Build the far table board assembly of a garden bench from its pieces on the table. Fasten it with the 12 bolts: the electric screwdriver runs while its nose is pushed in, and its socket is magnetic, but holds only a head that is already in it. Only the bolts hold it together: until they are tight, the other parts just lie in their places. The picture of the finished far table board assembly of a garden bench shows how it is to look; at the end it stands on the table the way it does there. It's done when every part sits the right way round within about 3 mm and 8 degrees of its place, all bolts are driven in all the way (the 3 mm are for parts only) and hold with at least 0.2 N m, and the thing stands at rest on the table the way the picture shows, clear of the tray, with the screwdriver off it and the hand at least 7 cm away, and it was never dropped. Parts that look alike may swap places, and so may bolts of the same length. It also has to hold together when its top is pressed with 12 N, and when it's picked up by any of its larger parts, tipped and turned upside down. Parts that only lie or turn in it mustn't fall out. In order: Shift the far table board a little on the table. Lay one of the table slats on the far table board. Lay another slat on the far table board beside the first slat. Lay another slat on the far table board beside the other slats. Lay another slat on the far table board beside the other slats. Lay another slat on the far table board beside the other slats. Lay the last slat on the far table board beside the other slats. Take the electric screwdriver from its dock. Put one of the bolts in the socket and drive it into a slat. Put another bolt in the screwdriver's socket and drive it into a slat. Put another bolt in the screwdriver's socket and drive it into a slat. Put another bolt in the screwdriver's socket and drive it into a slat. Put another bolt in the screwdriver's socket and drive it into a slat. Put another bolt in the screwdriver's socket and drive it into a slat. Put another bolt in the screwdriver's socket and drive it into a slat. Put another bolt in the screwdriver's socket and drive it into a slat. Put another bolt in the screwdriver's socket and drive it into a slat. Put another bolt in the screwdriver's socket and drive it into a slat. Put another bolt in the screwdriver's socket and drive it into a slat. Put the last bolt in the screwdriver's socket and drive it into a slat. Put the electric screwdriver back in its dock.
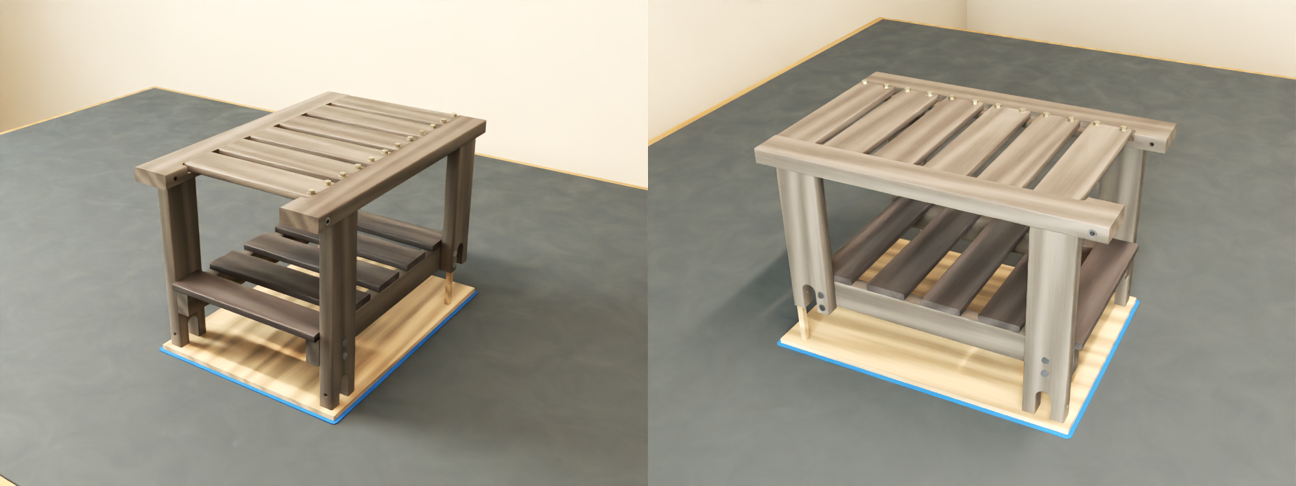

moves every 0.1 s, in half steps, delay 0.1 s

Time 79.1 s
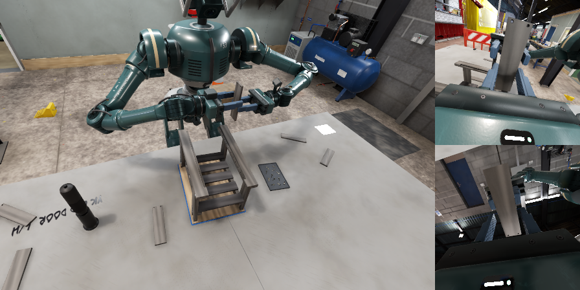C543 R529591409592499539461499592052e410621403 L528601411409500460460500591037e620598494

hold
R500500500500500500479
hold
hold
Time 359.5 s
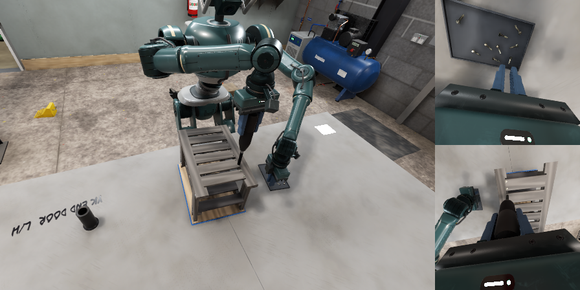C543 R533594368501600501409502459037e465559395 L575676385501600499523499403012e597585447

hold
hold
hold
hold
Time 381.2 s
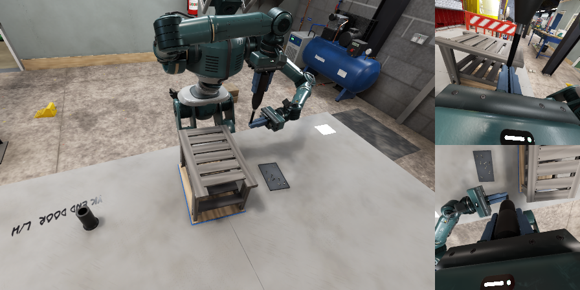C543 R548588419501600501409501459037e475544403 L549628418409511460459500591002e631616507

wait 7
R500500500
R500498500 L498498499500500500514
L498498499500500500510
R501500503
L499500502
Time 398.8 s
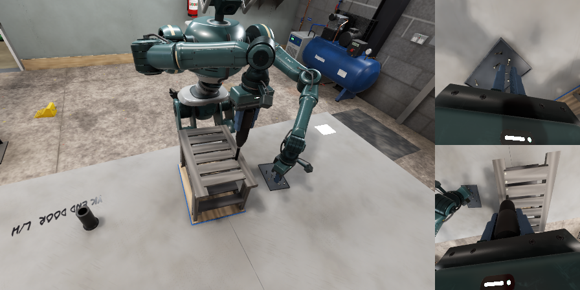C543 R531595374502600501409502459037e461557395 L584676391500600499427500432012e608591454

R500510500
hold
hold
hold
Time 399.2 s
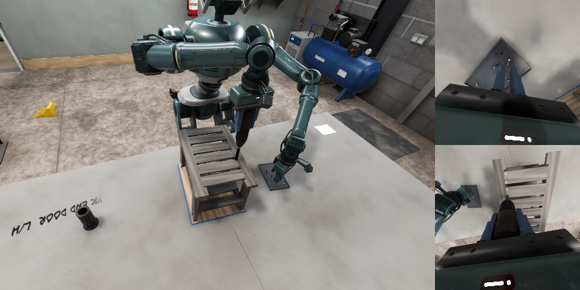C543 R531595374502600501409502459037e461557395 L584676391500600499427500432012e608591454

hold
hold
R501510498
hold
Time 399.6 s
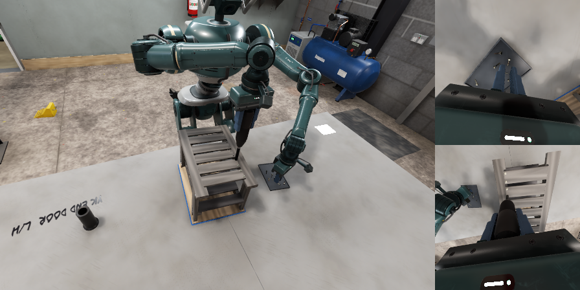C543 R531595374501600501409502459037e461557395 L584676391500600499427500432012e608591454

hold
R500508500
hold
hold
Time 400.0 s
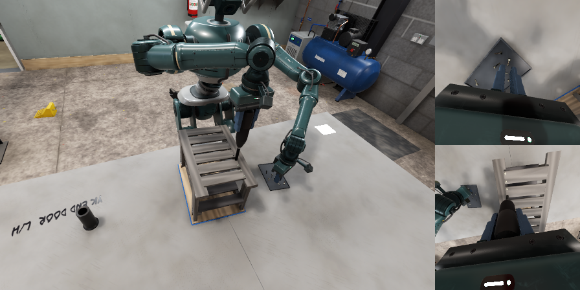C543 R531596374501600501409502459037e461557395 L584676391500600499427500432012e608591454

R500510500
hold
hold
hold
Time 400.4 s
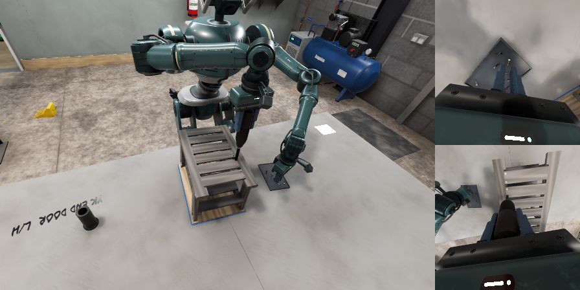C543 R531596374501600500409502459037e461557395 L584676391500600499427500432012e608591454

hold
hold
hold
hold
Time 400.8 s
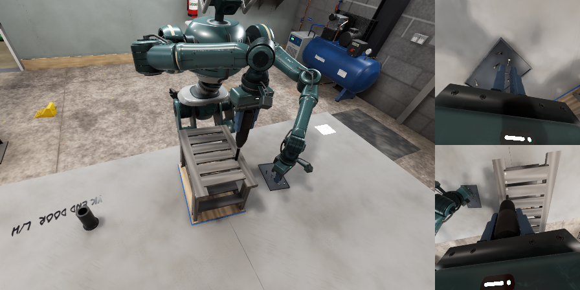C543 R531596374501600501409502459037e461557395 L584676391500600499427500432012e608591454

hold
hold
R499510497
hold
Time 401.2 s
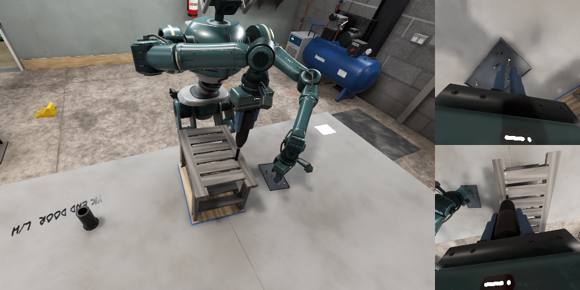C543 R531596374501600501409502459037e461557395 L584676391500600499427500432012e608591454

R500508500
R500508500
hold
L502506496500496500500
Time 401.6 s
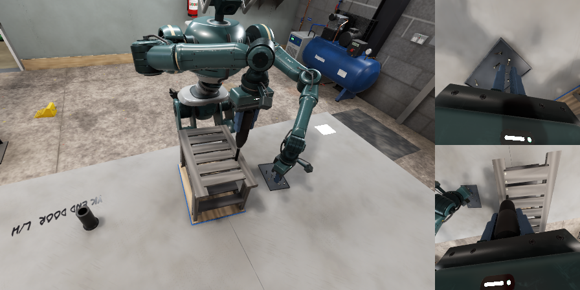C543 R531596374502600501409502459037e460558395 L584676391500600499427500432012e608591454

R500510500 L503514493500494500500
L503518493500494500500
L503514497
L503508499
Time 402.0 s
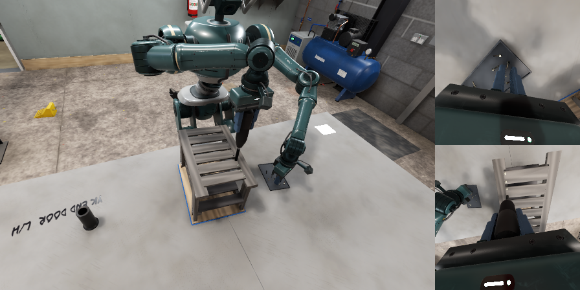C543 R531596374501600501409502459037e460558395 L585678390500600499429500429012e606593453

hold
L500502500
L500502500500500500495
R501510498
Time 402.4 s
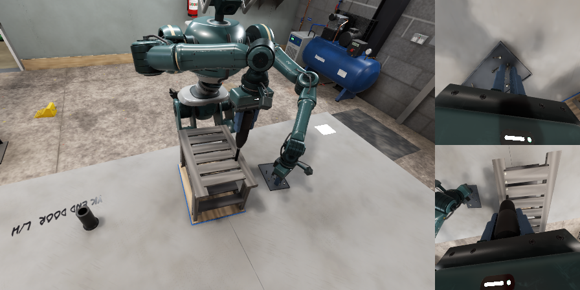C543 R531596374501600500409502459037e460558395 L585680390500600499430500429012e606593453

hold
hold
L501500498
L502500496
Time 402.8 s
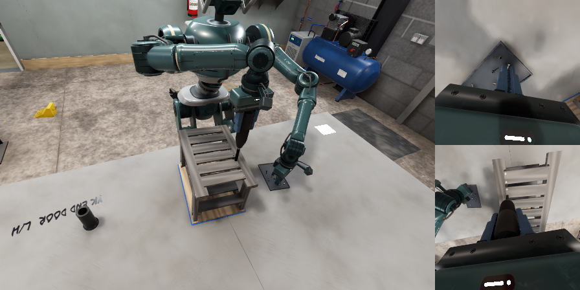C543 R531596374501600501409502459037e461558395 L585680390500600499430500429004e606594453

L504500495
L503504497
R500508500
hold
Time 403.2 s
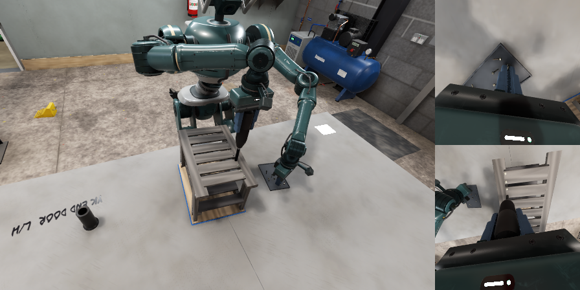C543 R531596374501600501409502459037e461558395 L586680389500600499430500429004e606594453

L501500498500500500495
hold
hold
L500502500
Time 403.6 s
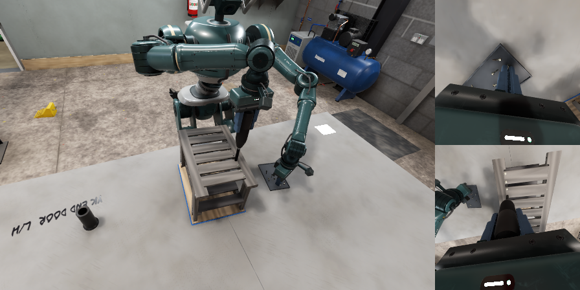C543 R531596374501600501409502459037e460558395 L586680389500600499430500429002e605594453

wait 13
R500506500 L500498500
R501500498 L500490500
R500490500 L500476500
R500482500 L498462504
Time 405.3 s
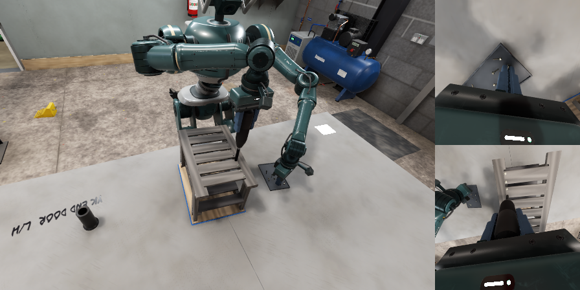C543 R531596374501600501409502459037e461558395 L586679389500600499430500429002e606593453

R500474504 L490448513497510507500
R502470510 L481432522490528517500
R510474526 L474432530482544529500
R522476549 L469440534475556537500e570484569
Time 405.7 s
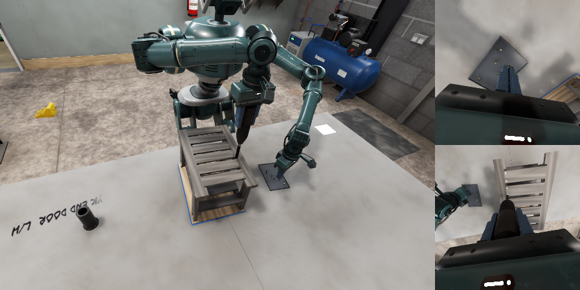C543 R531592375501600501409502459037e461556396 L584668392494600496423493436002e613587458

R530478570 L467446540466562537500
R534478581e516462518 L465448544459564538500
R536478586 L465450544453562536500
R538474587 L465446544449558532500
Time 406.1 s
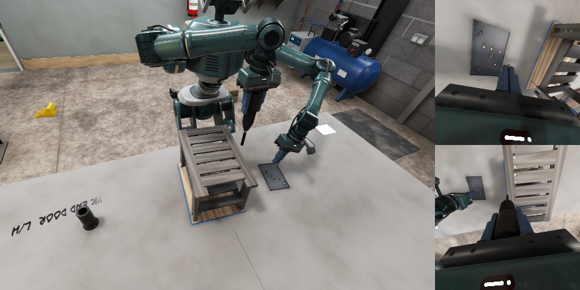C543 R537587389501600501409501459037e464550398 L578656401463591482410460482002e628586475

R538476587e534472517 L463442543445554530500
R536480586 L463442543441550528500
R531484577 L465442544433546527500
R525492562 L466442542429540525500
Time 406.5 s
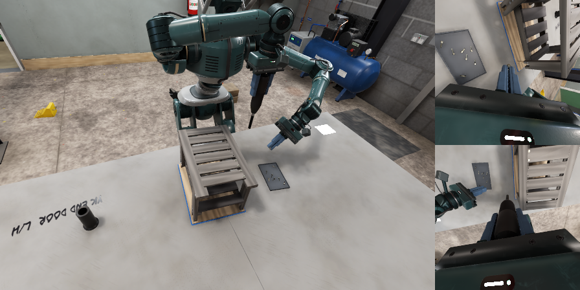C543 R545583408501600501409501459037e472544402 L571644411434569470425445538002e636593493

R513498539 L463444538428534523500
R503500517 L457446533427530522500
R499500502 L448450527425524521500
R499500497 L438456516427516520500
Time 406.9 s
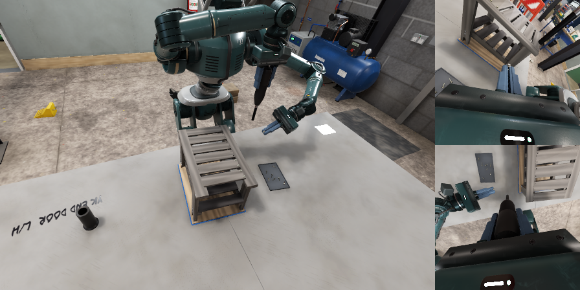C543 R549582417501600501409501459037e476542404 L563633419415537462450469581002e636603508

L438470501445510515500
L448488490473504507500
L464500486490502502500
L482504492
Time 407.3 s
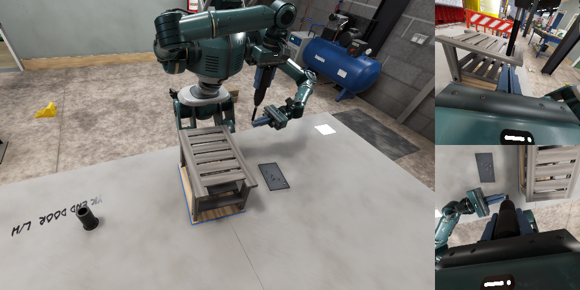C543 R549583417501600501409502459037e476543404 L550627419409512460459499591002e632615508

hold
hold
L500502500
hold
hold
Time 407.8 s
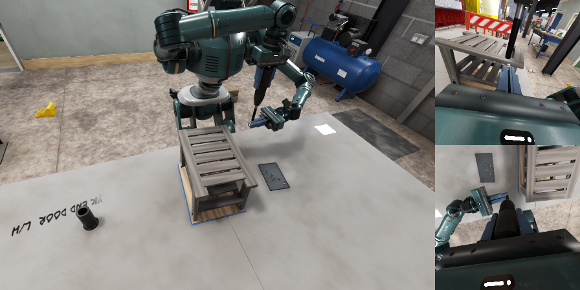C543 R549583417501600501409502459037e476543404 L548627418409511460460500591002e631616506

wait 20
R497504503
R493512506
R493516506
R496516505 L499498502
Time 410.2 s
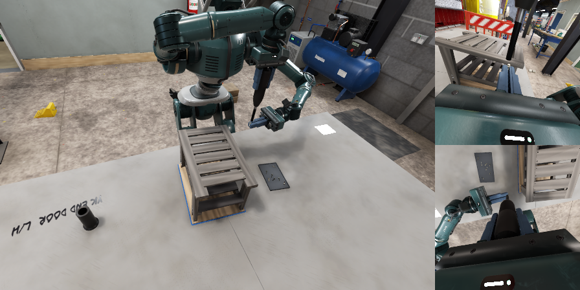C543 R548584418501600501409501459037e475543403 L548627418409511460460500591002e631616506

R497512503
R497508501
R498508499
R500510500
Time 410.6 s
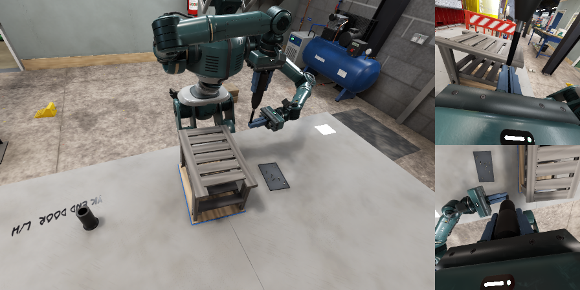C543 R547587418502600501409502459037e474545402 L548628418409512460460500591002e631616506

R499510502
R499508502
hold
hold
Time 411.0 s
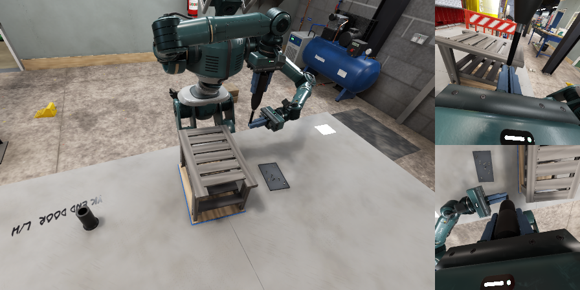C543 R547588418502600501409502459036e474545402 L548628418409512460460500591002e631616506

hold
hold
R500502500
R500500500
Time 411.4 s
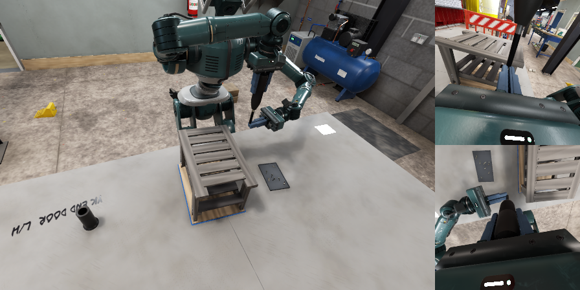C543 R547588418501600501409502459036e474545402 L548628418409512460460500592001e631616506

R502500501
L498498499
R500498500500500500500 L500500500500500500500
hold
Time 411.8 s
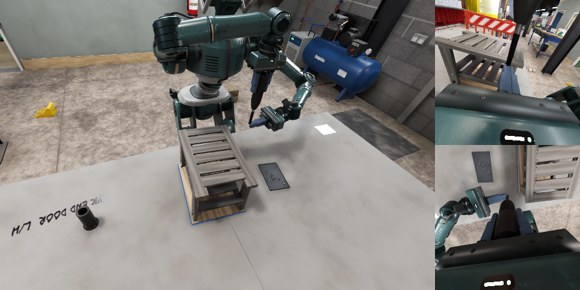C543 R547587418500600500409500459037e475545402 L548627418409512460460500592000e631616506

hold
hold
hold
hold
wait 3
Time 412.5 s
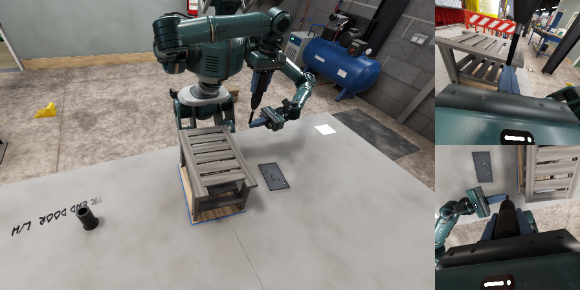C543 R547587418500600500409500459037e475545402 L548627418409512460460500592000e631616506

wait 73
R499496502
R501494503501500498500 L500498500500500500514
L500500500500500500512
hold
R500496500503500499500
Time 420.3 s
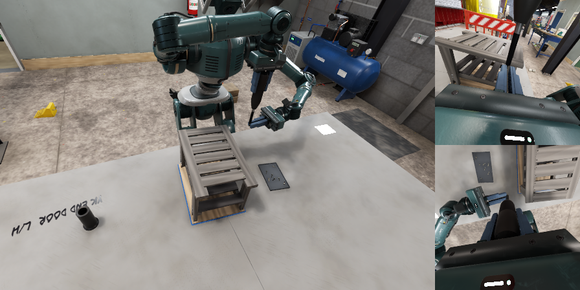C543 R547587418501600500409501459037e475544402 L548627418409512460460500592010e631616506

hold
hold
hold
R500494500
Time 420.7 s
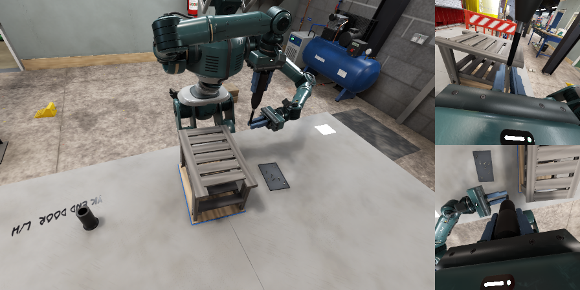C543 R547587418501600501409502459037e474545402 L548627418409512460460500592012e631616506

R500488500
R500480500 L508498506
R500476500 L522498510
R498476495 L543504511496500494500
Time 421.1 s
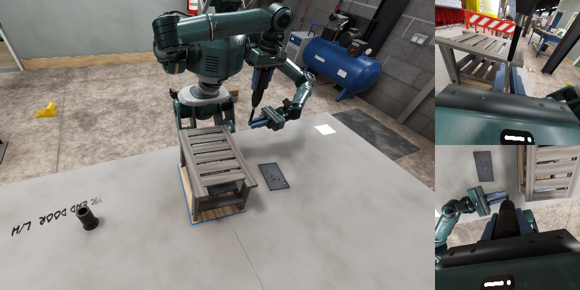C543 R547584418501600501409502459037e474544403 L550627419409512460460500592012e631616507

R494480489 L560514507490502483500
R486490467 L562532495480508461500
R476502446 L553548480469516438500
R469514427 L544556469463524426500
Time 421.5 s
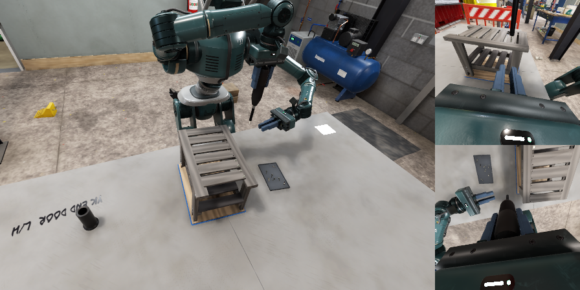C543 R545581413501600501409502459037e473543403 L562632419412527462466519592012e633612511

R464518418 L542558466464530425500
R463516416 L540558465467534426500
R461514415 L539558463471540428500
R462512417e468514492 L539556463477548428500e487476426
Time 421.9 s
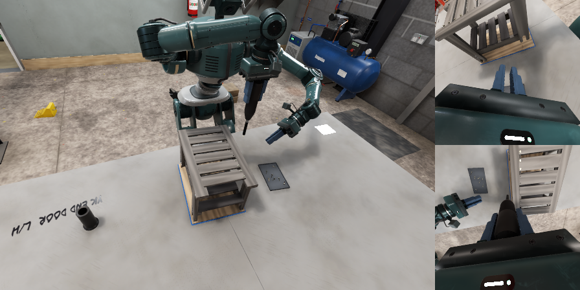C543 R537585395501600501409502459037e465549399 L572644410430564469509551585012e634607500

R466512424 L541554463481552430500
R473514442 L542554466484556434500
R483516464 L538556469491560437500
R492510483 L539554467498562440500
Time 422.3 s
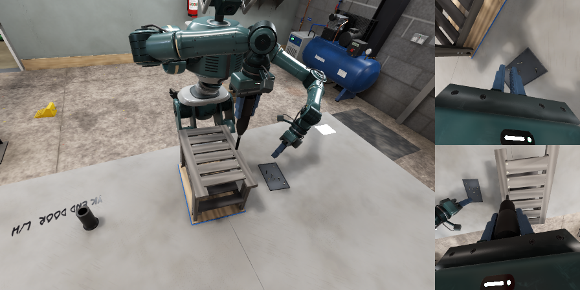C543 R530589380501600501409502459037e460552397 L581655401460590482566542562012e630603484

R498504495 L541552463504566443500
R500502500 L539554463507560450500
L536556464509552460500
L527556473507532475500
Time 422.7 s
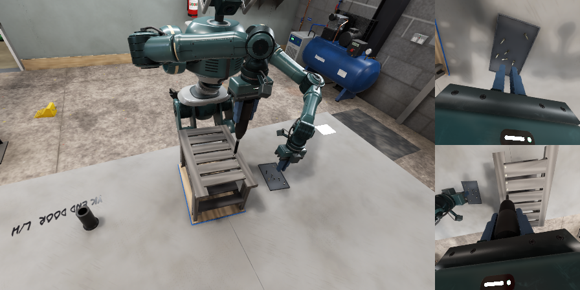C543 R530591379501600501409502459037e459553397 L588666392494600497597506522012e619600467

L514552484502512490500
L504538495
L500518500
L498506499
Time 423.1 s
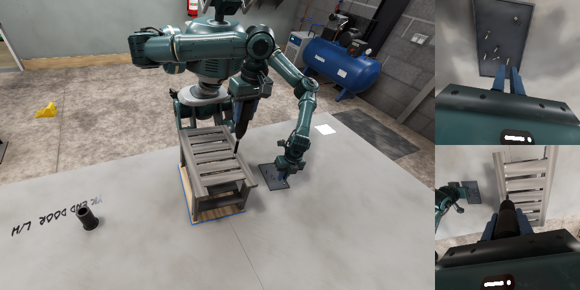C543 R530591379501600501409502459037e459553397 L591675389502600500599498512012e612603461

hold
L500502500
hold
hold
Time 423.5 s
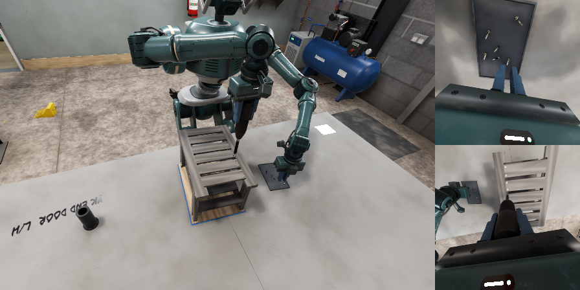C543 R530591379501600501409502459037e459553397 L591676389502600499599498513012e612603461

hold
hold
hold
hold
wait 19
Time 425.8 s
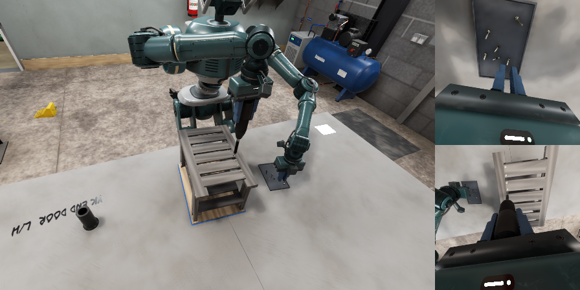C543 R530591379501600501409502459037e459553397 L591676389502600499599498513012e612603461

hold
hold
hold
hold
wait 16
